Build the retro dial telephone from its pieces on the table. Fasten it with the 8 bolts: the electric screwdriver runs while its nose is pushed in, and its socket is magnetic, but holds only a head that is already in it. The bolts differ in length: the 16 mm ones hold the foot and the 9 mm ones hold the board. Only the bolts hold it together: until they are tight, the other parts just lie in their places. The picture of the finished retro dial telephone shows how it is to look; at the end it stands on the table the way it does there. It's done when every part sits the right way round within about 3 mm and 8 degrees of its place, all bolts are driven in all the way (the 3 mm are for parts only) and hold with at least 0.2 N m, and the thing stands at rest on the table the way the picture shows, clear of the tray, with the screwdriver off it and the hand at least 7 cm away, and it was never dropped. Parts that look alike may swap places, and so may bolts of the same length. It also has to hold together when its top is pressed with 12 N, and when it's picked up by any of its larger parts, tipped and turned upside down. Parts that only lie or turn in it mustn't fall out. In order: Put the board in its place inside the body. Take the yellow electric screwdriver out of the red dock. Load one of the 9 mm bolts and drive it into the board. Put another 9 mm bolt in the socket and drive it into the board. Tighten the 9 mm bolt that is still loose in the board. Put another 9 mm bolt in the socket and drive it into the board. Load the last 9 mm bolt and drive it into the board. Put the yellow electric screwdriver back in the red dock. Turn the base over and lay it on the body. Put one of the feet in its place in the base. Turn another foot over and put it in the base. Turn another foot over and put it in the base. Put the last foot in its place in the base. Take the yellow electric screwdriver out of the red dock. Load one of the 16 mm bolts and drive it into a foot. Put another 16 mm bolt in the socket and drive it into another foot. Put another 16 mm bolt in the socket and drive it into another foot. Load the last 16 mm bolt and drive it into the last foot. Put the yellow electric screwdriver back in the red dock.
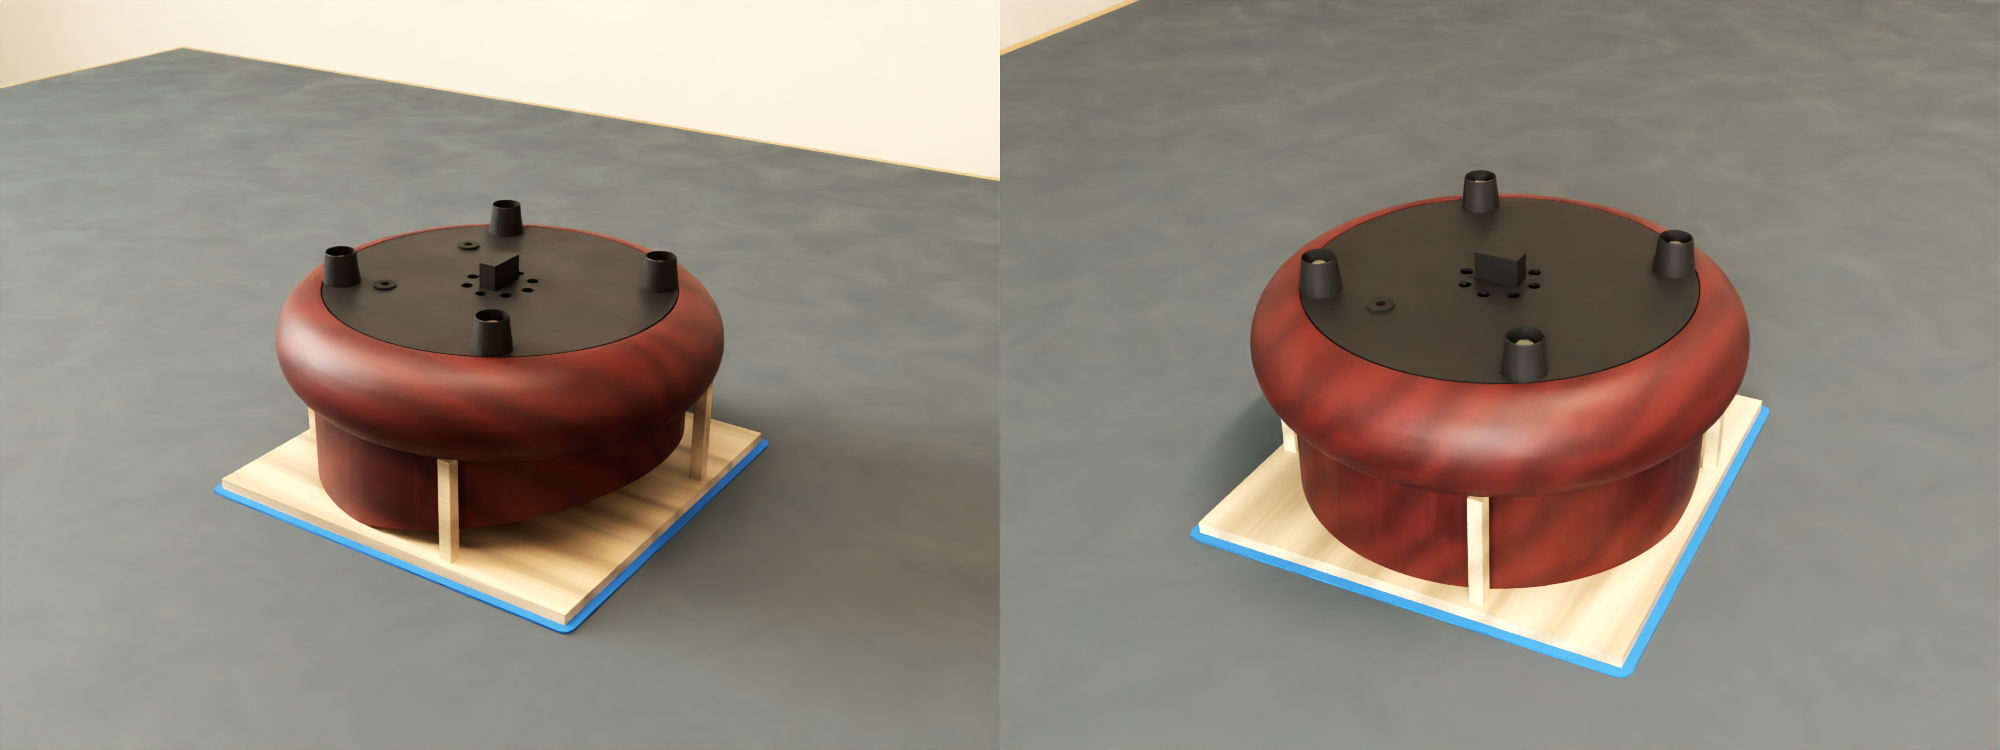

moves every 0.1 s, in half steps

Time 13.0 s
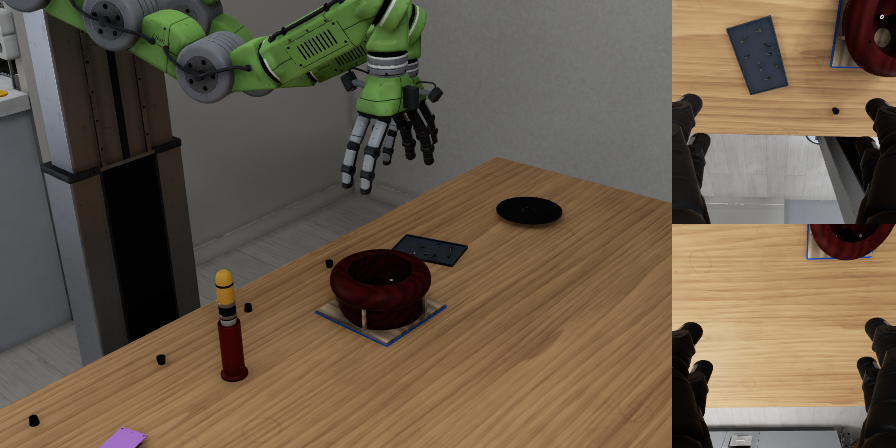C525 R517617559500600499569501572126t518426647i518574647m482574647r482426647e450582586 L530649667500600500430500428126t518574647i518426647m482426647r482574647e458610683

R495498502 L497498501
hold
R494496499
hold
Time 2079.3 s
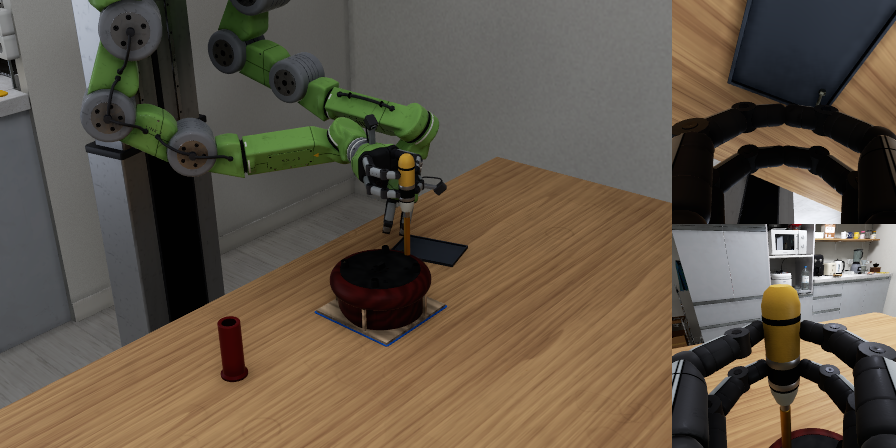C525 R527645612543500410410501457022t519480645i518518644m482518644r482480645e424639653 L525704681481598502490500401000t518506630i518495630m482495629r482505630e474626721

R497500501e502490501
hold
Re504478500 Le503484499
Re504472500 Le503478497
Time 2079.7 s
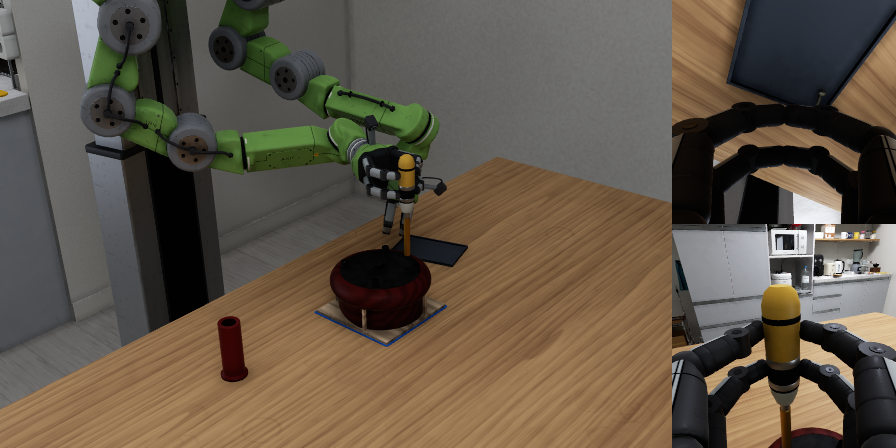C525 R527645612543499410410501457022t519480645i518518644m482518644r482480645e425637653 L525704680480598502490500401000t518506630i518495630m482495629r482505630e475624720

Re506468501 Le505476498
Re506470501 Le505478498
Re506468501 Le505476498
Re506470501 Le505478498
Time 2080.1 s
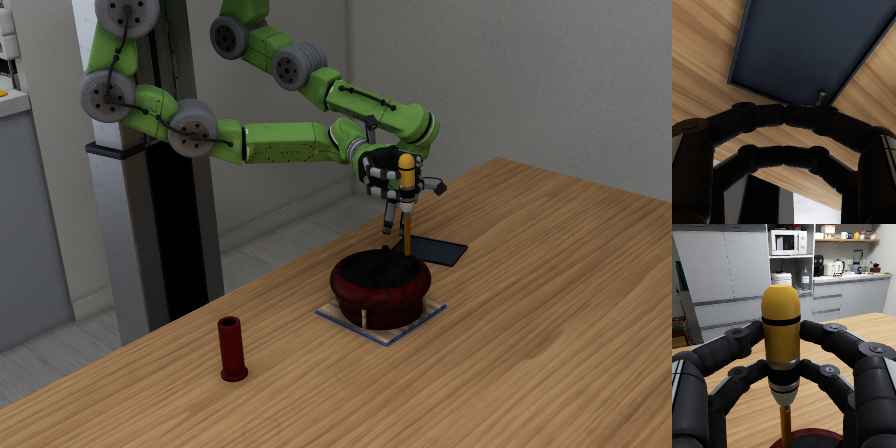C525 R527645612543499410410501457022t519480645i518518644m482518644r482480645e426630653 L525704680480598502490500401000t518506630i518495630m482495629r482505630e476619720

Re506472501 Le505480498
Re506476501 Le503482497
R498496499
Re504484500 L497498501e503488499
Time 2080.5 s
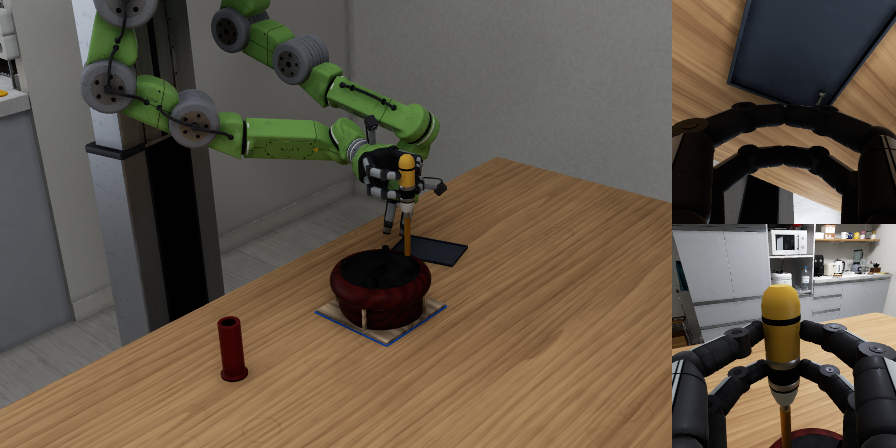C525 R527646612543499410410501457022t519480645i518518644m482518644r482480645e427625654 L525705680480598502490500401000t518506630i518495630m482495629r482505630e477615719

R497494501 L497496501
hold
R497500501
hold
hold
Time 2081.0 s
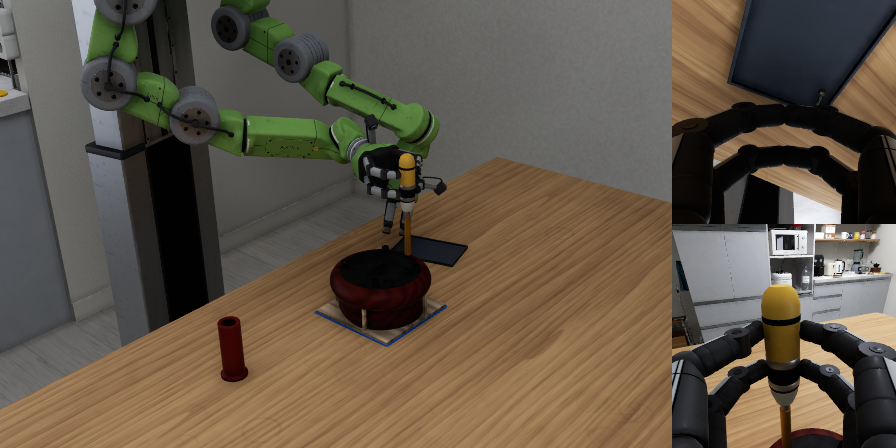C525 R527645612543500410410501457022t519480645i518518644m482518644r482480645e427623654 L525704680481598502490500401000t518506630i518495630m482495629r482505630e477614719

hold
hold
hold
hold
hold
hold
hold
hold
hold
hold
hold
hold
hold
hold
hold
hold
Rt499527487
hold
hold
Rt500527487
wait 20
R496494498
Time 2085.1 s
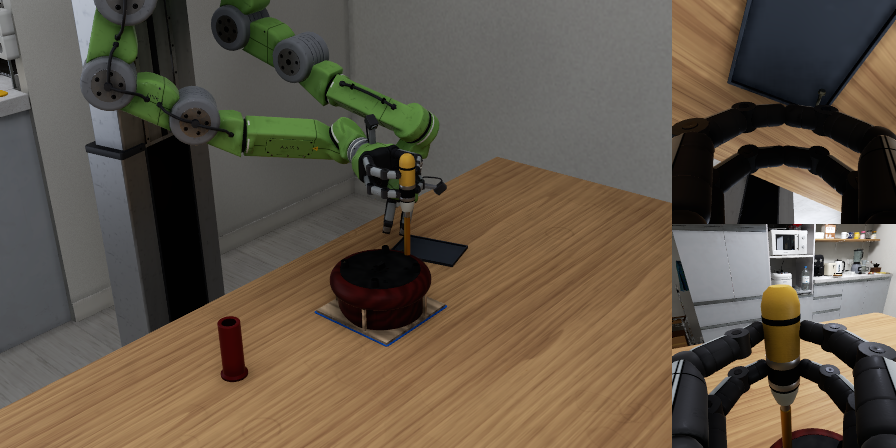C525 R527645612543500410410501457022t518480645i518518644m482518644r482480645e427623654 L525704680481598502490500401000t518506630i518495630m482495629r482505630e477614719

R497486497505502498500
R496474494511504496500
R493462490516504494500
R490458487524506491500
